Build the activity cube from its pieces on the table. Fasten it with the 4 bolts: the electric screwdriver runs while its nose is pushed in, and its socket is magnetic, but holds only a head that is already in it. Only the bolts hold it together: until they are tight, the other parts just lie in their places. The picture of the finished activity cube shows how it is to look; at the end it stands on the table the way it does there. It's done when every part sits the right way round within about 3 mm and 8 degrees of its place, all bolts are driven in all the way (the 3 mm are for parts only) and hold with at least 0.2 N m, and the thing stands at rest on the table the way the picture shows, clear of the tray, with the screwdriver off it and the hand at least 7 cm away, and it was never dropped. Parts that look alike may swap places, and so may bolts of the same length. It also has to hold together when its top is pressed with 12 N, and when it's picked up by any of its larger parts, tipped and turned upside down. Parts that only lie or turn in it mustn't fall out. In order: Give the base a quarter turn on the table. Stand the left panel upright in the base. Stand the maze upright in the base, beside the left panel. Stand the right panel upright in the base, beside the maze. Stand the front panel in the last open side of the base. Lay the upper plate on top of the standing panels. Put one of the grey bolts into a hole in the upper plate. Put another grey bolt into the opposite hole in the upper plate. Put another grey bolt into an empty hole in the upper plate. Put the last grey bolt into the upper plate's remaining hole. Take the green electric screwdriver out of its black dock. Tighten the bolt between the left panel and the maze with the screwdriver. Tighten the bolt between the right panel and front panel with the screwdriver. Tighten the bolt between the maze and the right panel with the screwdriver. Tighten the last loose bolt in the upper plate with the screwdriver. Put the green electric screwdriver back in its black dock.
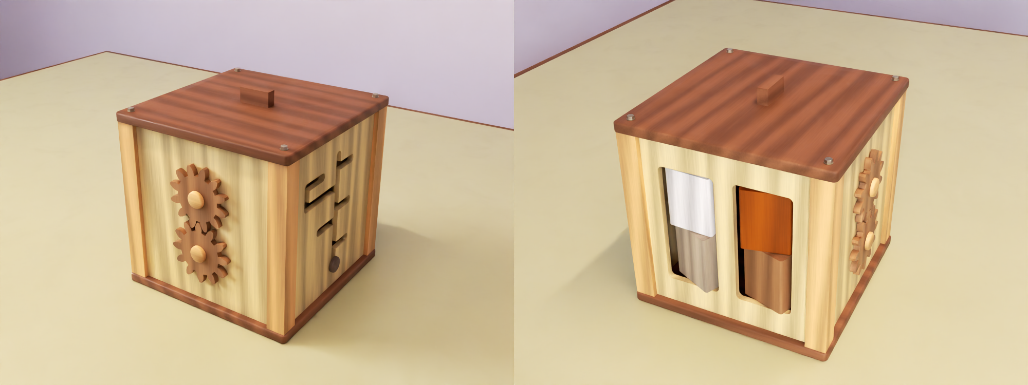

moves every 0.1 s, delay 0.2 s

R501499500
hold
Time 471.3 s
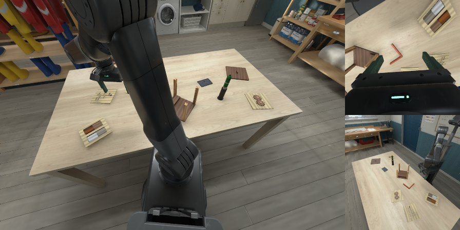C553 R426614372500600500400500507110e476508310

R501500499
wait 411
R504500501500500500460
R514501508500502499460
R525502514500504499460
R534503519499506499500
R539504522499507498500
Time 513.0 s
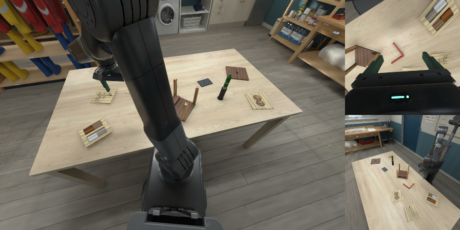C553 R432615375501600500400501510110e477508311

R541505523500507498500
R542505524500507498500
R543505524500507499500
R543506525500507499462
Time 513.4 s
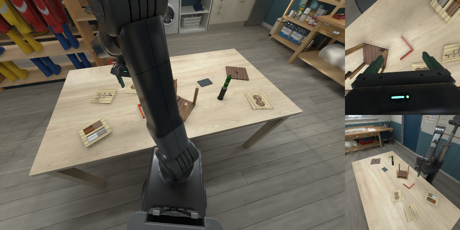C553 R449617386503600498402503520093e481509316

R543506525500508499500
R543505525500508500500
R542505525500507500500
R542506524501507500500
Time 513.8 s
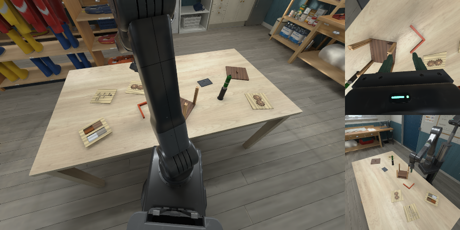C553 R470620399502600497406503533055e484510324

R542506525501508501500
R542505524501508501500
R540505524502507501500
R538505522502506500500
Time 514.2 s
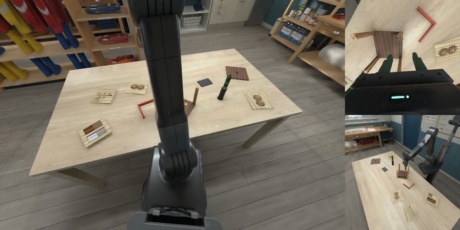C553 R489623410500600498410501544055e490513333

R533504518502506500500
R526504514502504500500
R514502507501502500500
R504500501
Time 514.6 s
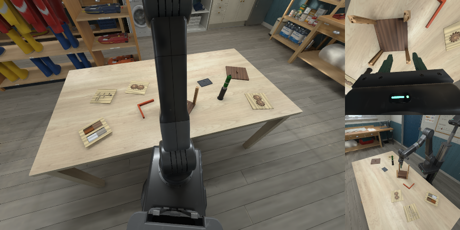C553 R502625418500600500414500550055e494516339

hold
hold
hold
hold
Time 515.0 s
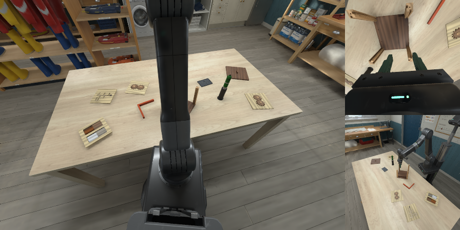C553 R502625418500600500414500551055e495516340

R500499499
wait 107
R500506499
R500516498
R500526498
R499532498
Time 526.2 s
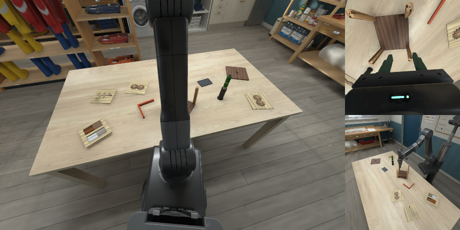C553 R502628418500600500414500551055e495517342

R499536497
R500536498
R500537498
R500539499
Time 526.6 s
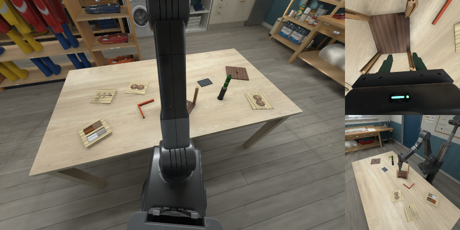C553 R502644417500600500414500551055e494522350

R500539499
R500538499
R500537499
R500537499
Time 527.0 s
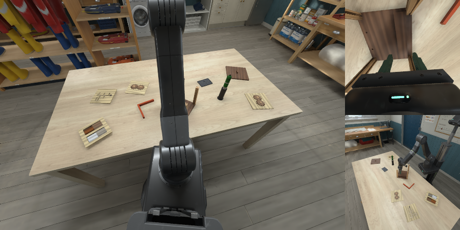C553 R502662417500600500414500551055e492531360

R500533500
R500527500
R501520499
R501513499
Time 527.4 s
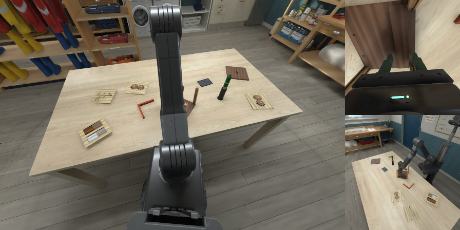C553 R502677417500600500414500551055e491540369

R500506499
R500502499
hold
hold
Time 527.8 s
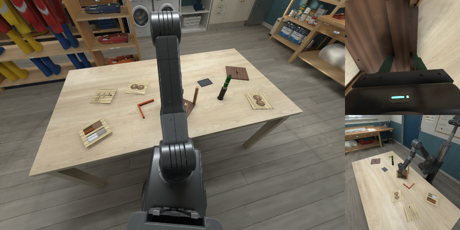C553 R502681417500600500414500551055e491542371

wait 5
R500499499500500500466
hold
hold
hold
hold
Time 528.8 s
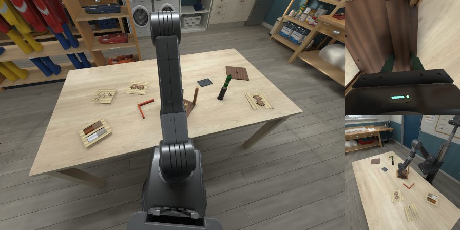C553 R502681417500600500414500551037e491542371

hold
hold
hold
hold
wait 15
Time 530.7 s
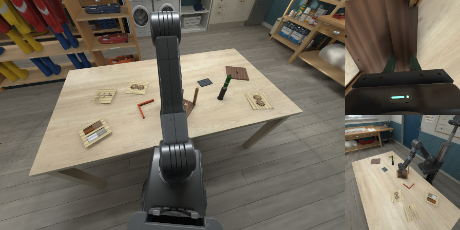C553 R502681417500600500414500551037e491542371

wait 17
R500494499
R500487498500499500500
R500480496500497500500
R500479495499495500500
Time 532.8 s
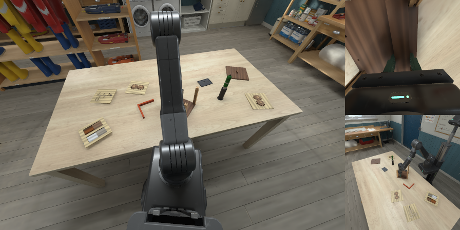C553 R502679417499600500414499551037e491540369

R499485492499491499500
R498491489500487499500
R497495487500485500500
R498497486499484500500
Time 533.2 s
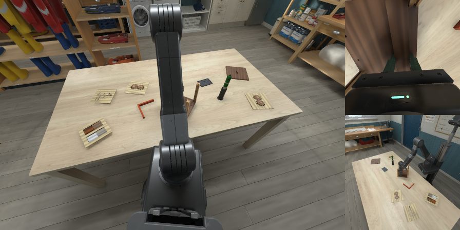C553 R501673414500600500408500540037e491535365

R498498484498483500500
R497498485499483500500
R498498485499483499500
R498498485499482499500
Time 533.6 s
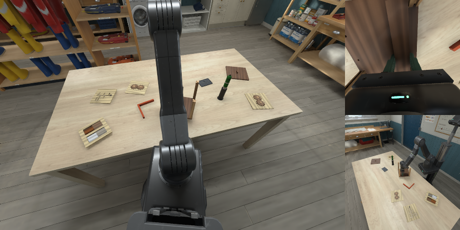C553 R500672408499600500401499515037e490533362

R497498485500482499500
R497498485500483500500
R497498485499483500500
R498498486499483499500
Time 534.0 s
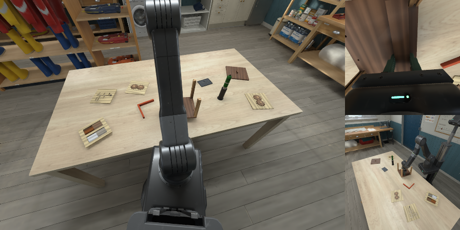C553 R499672401499600500401499484037e489531360

R498497487500483499500
R498498486500482499500
R498498487500482499500
R498498487500483499500
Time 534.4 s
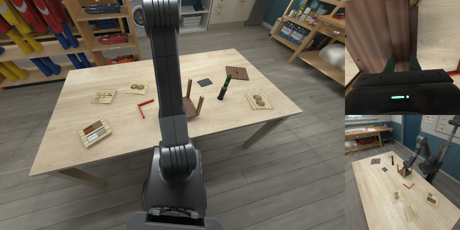C553 R498672396499600500408499461037e488529358

R498498487500483499500
R498498487500483499500
R498498488500483499500
R499499489500483499500
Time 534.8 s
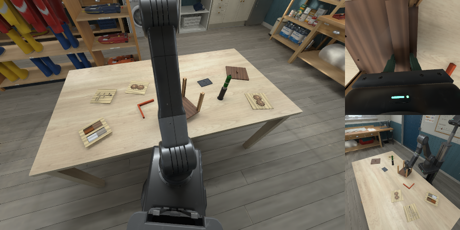C553 R496672391500600500423499437037e487528356

R499501490500485499500
R499504491500487499500
R499508493500490499500
R500512495500494499500
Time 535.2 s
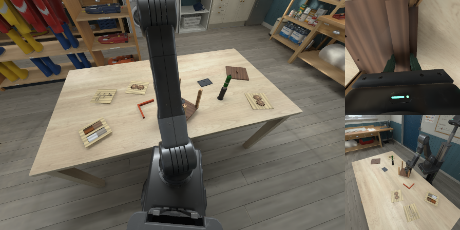C553 R496673386500600499443500418037e486528356

R500512497501497499500
R500510499
R501507499
R501505500
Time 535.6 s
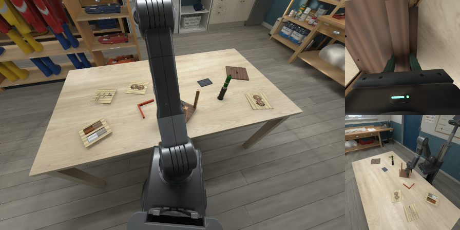C553 R495678385501600500448500414037e484532360

R501503499
hold
hold
hold
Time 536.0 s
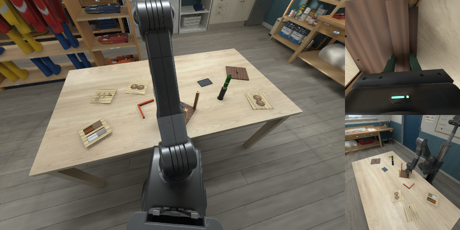C553 R495681385501600500448500414037e484533362

hold
R500499500
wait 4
R501500499500500501514
R501500499500499501513
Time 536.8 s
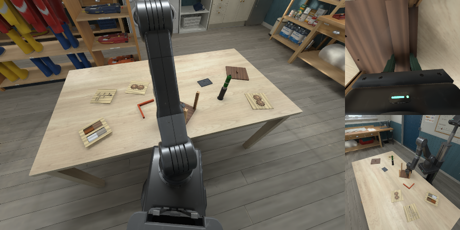C553 R495681385501600500448500414037e484533362

hold
hold
R500500499500500500500
hold
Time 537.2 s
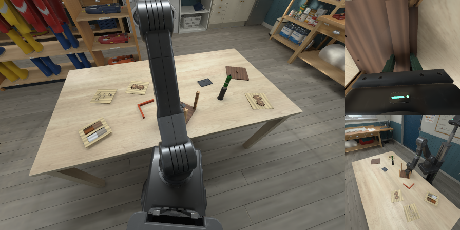C553 R496681385500600500449500414051e484533362

hold
hold
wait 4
R500495499
R500486499
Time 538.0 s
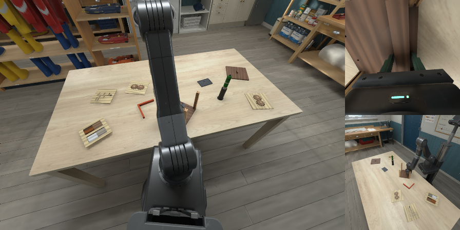C553 R495681385500600499449500414050e484533362

R500477499
R500469499
R500462500
R501457500
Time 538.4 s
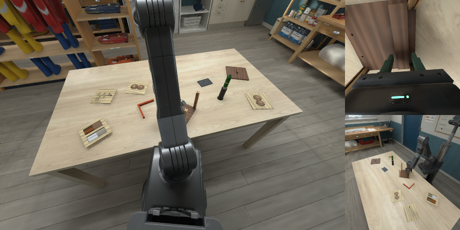C553 R495669385500600500449500414050e486526354

R501454499
R501452499
R500452499
R500453499
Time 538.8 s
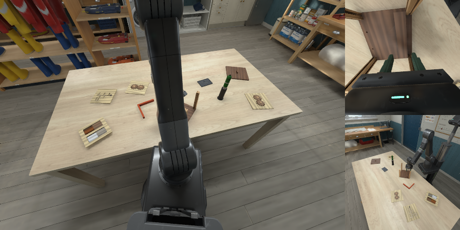C553 R495651385500600500449500414050e490515336

R500457500
R500463500
R500475500
R500489499
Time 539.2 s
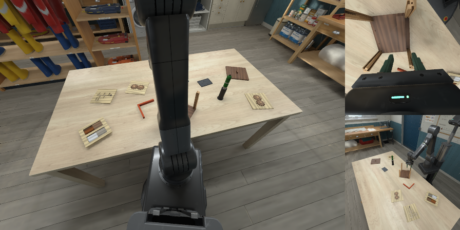C553 R495632385500600500449500414050e494508320

hold
hold
hold
R500500500
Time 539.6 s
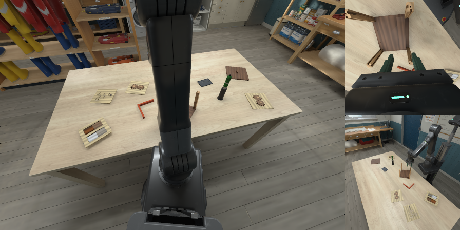C553 R495629385500600500449500414050e494507318

hold
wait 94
B501504504
B504515512
B507528522
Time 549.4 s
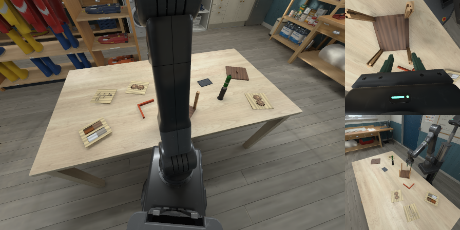C553 R495629385500600500449500414050e494507318

B510540532
B512549539
B513555544
B513558547
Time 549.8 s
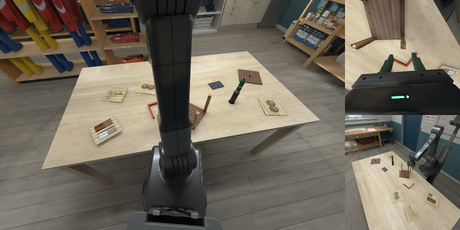C553 R495629385500600500449500414050e493507318

B513558547
B512555545
B511549540
B509539532
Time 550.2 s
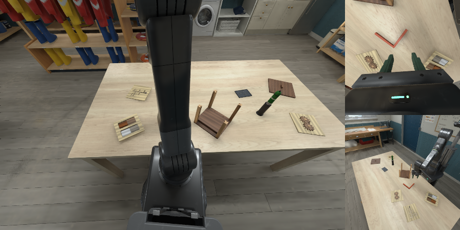C553 R495630385500600499449500414050e494507318

B507527522
B504514512
hold
hold
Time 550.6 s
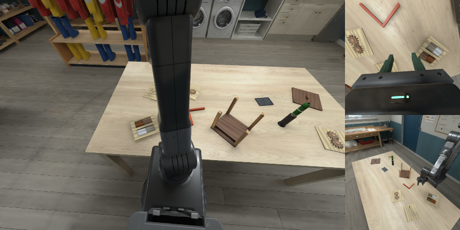C553 R496630385501600499449500414050e495507318

hold
hold
hold
hold
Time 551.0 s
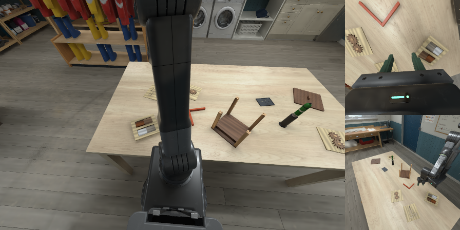C553 R495629385500600500449500414050e494507318

hold
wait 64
R502502504500499500526
R508509514499498500500
R513515525498497499500
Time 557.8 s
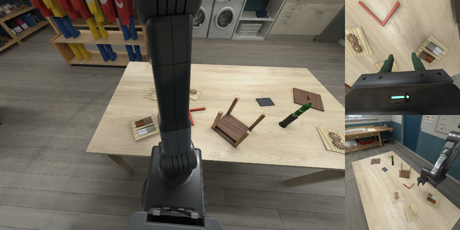C553 R496630387500600499450500414050e494508320

R516519533498495499500
R519521537499494499500
R520522539499494499500
R520523540499494500500
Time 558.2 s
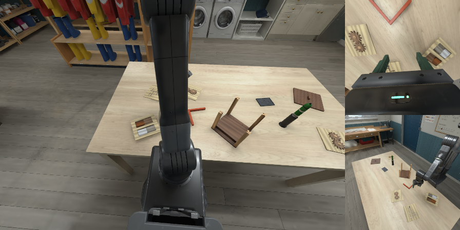C553 R503638400502600497455498411076e494514336

R521523540499494500500
R521522540500494500500
R520522541501493500500
R520523541501493501500
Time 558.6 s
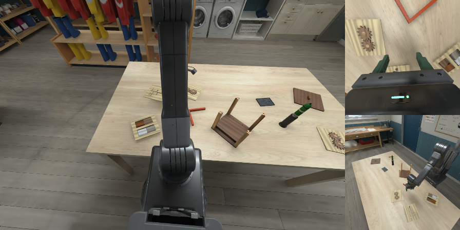C553 R512649418502600494464495407076e497526355

R520524541501494501500
R519523541502495501500
R518522540503495501500
R517520537503495501500
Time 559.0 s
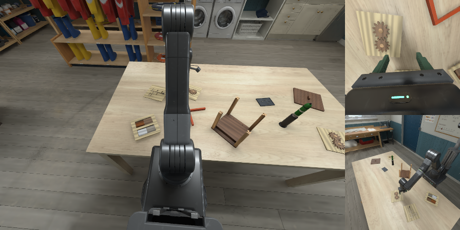C553 R520659437501600495473496404076e502541371

R515517532504496500500
R511513523503497500500
R505506511
hold
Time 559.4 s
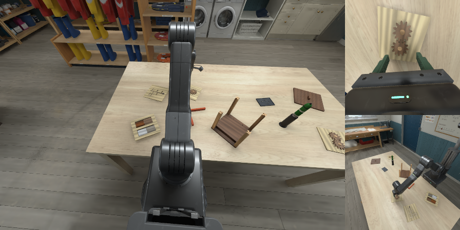C553 R527668451500600499480499402076e506554379

hold
hold
R500499499
hold
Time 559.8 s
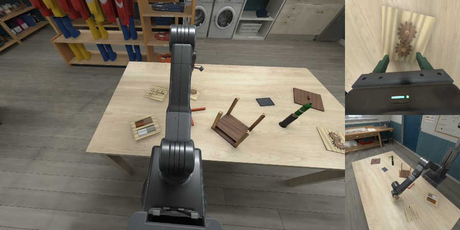C553 R527668452500600500480500402076e506554380

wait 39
R500503499
R500510498
R500517498
R499520497
R499521497
